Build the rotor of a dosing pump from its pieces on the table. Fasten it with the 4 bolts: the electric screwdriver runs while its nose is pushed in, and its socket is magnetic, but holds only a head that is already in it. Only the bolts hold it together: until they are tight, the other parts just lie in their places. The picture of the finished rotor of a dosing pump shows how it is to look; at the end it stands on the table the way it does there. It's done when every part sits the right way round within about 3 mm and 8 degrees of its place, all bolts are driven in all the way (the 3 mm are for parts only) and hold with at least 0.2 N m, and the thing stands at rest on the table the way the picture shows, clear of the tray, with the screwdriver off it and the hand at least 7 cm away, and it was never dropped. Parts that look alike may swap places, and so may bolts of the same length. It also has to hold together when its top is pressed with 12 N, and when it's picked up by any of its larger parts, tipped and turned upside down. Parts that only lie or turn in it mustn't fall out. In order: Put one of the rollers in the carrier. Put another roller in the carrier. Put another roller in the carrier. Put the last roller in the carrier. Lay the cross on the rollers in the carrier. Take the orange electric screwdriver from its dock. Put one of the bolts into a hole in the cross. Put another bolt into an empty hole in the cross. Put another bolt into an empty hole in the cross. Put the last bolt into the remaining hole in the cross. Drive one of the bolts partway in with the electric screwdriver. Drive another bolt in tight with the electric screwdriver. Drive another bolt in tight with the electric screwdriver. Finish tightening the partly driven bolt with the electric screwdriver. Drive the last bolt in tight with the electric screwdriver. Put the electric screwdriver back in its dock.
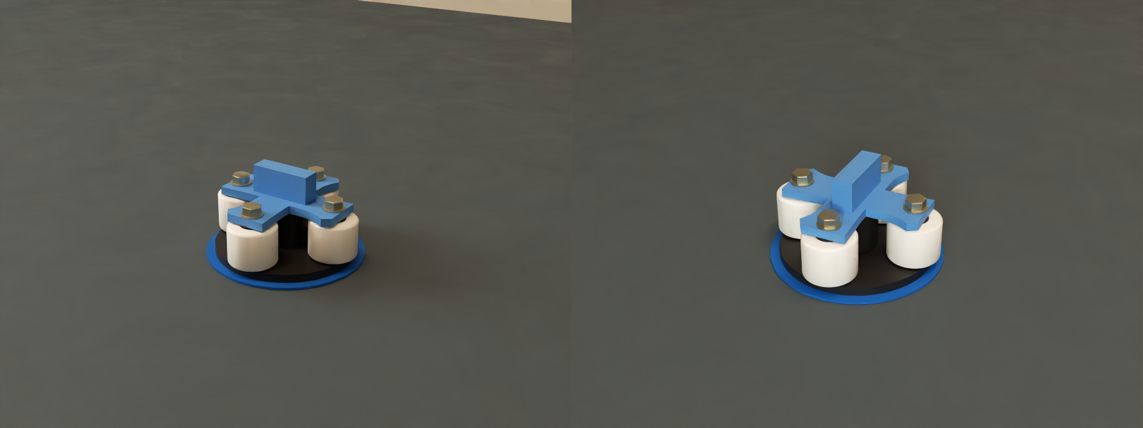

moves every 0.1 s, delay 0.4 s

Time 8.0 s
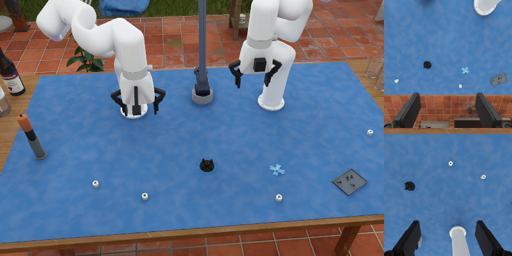C545 R462688456500600500400500492089e392639535 L555674476500600500600500508089e613624565

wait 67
R500501500500500500460 L501500500500500500460
R497503499500502500460 L504502501500497500460
R493508497500504500460 L509505502500494500460
R486516494500508500460 L518509504500489500460
R480524493500511500463 L527513505500483500460
R472531490500515500500 L537517506500477500467
R467536487500517500500 L542521509500473500500
R465540486500519500500e495503508 L547522510500471500500
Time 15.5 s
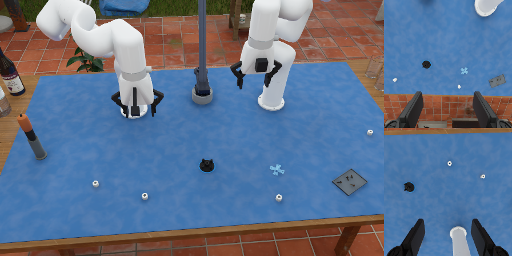C545 R461690455500600500400500496069e391639536 L558676476500600500599500514073e615625567

R466540486499519500500 L546521511500471500500
R465539485499519500500 L546521510500471500500
R464538485499519500500 L546521509500471500500
R463539485499520500500 L548521510500470499500
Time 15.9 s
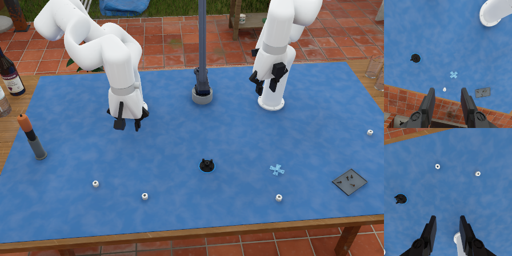C545 R449704451500600501402500518036e389640539 L574683480500600500588500547036e620628577

R464540485499520500500e502499493 L547521512500470499500
R466539485499519500500 L545521512500471500500
R465540485499520500500 L548523512500470500500
R467541486499518500500 L548523511500470499500
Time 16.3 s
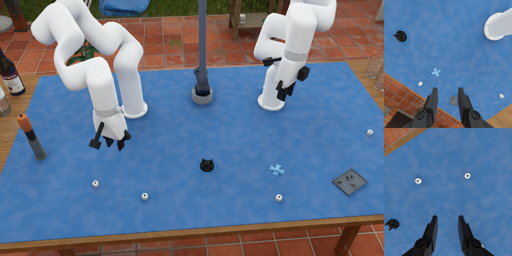C545 R434720445500600500410500544036e390639540 L593692484500600500561500579036e621632588

R471542489499516500500 L548523509500471499500
R479540492499512500500 L548525508500471500500
R487535495499507500500 L549524509500470500500
R494525497 L546523509500470499500
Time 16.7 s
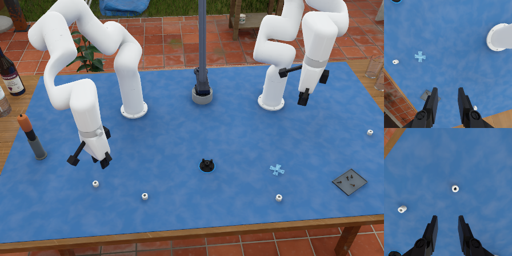C545 R420736439500600500426500567036e390640534 L613701488500600500523500597036e617635596

R498516498 L545521509499471499500
L545522510500470499500
R501502499 L545520510500470499500
L545521510500471499500
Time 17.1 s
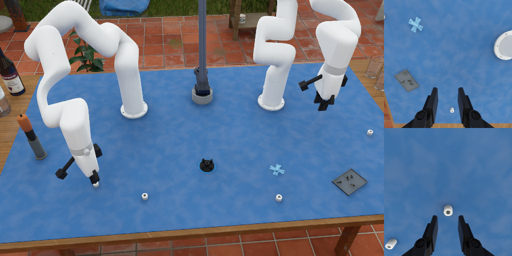C545 R412752436501600501437500577036e388644527 L632711492499600501480499598036e610633595

R500500500500501500500 L546521510499471499500
R500500500 L547522509499471499500
L548523508499470499500
L548524508500470499500
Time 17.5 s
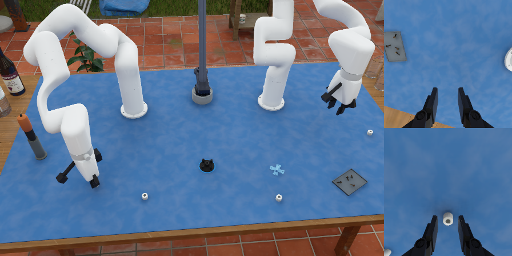C545 R412755436500600500436500577036e387645526 L651720497499600501441499580036e606629587

L548524508500470499500
L548523510500471499500
L547522511500471499500
L546524510500472498500
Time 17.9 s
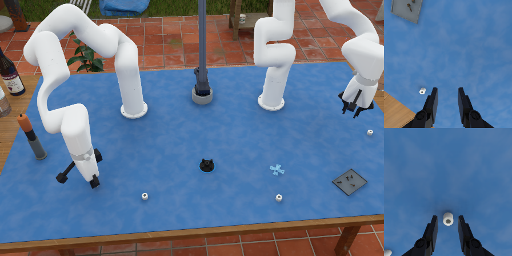C545 R412755436500600500437500578036e387645526 L670730501499600500413499549036e608624572

L542528508499475498500
L530531505499482499500
L519532502500489499500
L508523498500496499500
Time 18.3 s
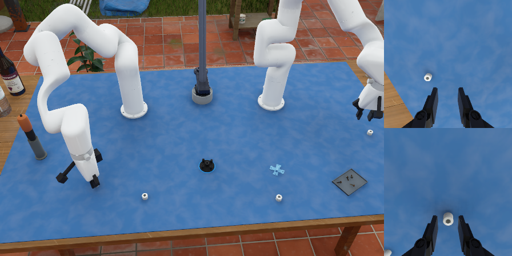C545 R412755436500600500437500578036e387644526 L690739505499600501400499508036e613624548

L502516499
L501506499
hold
L500500499
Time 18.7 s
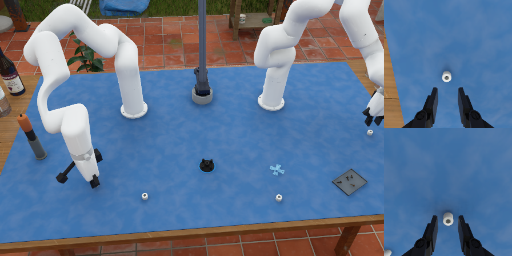C545 R412755436500600500437500578036e387645526 L701751508500600501401500485036e619630531

hold
hold
hold
hold
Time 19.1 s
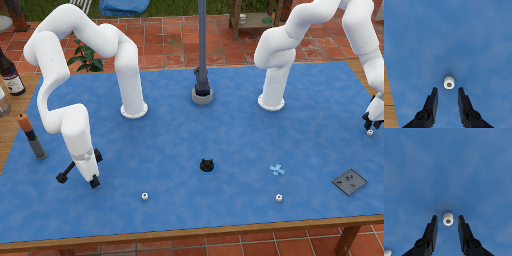C545 R412755436500600500437500578036e387645526 L701754508500600500401500484036e619631530

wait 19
R500501500 L500502500
R500503501 L501504499
R500508501 L500509498
R500512501 L499512496
R500512501 L497513497
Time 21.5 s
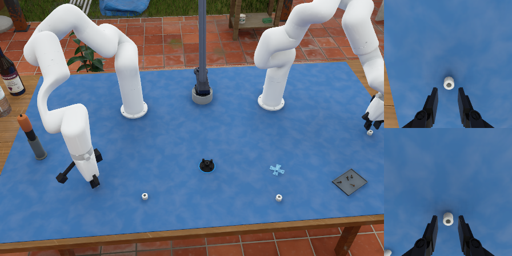C545 R412755436500600500437500578036e387645526 L701754507500600500401500484036e619631529

R501509500 L499510498
R500505500 L500505500
hold
hold
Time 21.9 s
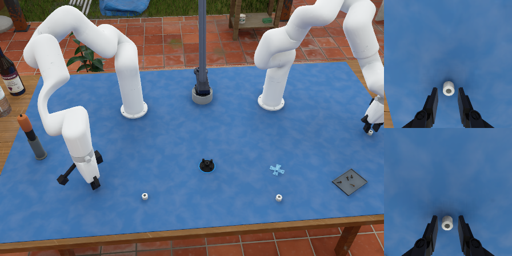C545 R412759436500600500437500578036e386646524 L700759506500600500401500485036e621633526

R500500500500500500464 L500500500500500500464
hold
hold
hold
hold
